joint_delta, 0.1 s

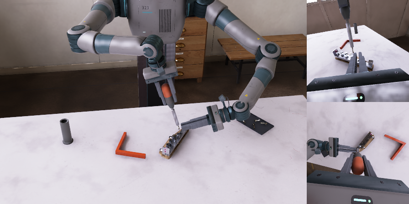R joints 90 15 -83 82 -83 83 65, 650 43 224, -4 27 -96, 2 -96 -28, 35. L joints 63 46 -90 81 -22 47 -103, 630 112 64, 2 -95 -31, -100 -2 0, 8. Torso joints 673. Base. Camera 1829 -33 1032, -82 1 -57, 1 100 -1

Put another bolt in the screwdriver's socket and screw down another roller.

R497490501425502507434490 L529495460514456467542492 B500500500
